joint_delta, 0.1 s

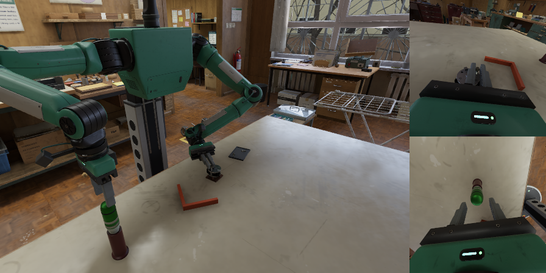R joints 108 78 -121 101 -89 77 112, 515 -519 216, 0 -1 -100, -100 -1 0, 54. L joints 56 14 -120 106 -37 -83 -71, 473 -75 69, 90 -39 -19, -41 -91 -2, 11. Torso joints 688. Base. Camera 1014 -663 602, -62 64 -45, 72 69 -2

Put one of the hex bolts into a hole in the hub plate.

L498500499497497501502490 B500500500
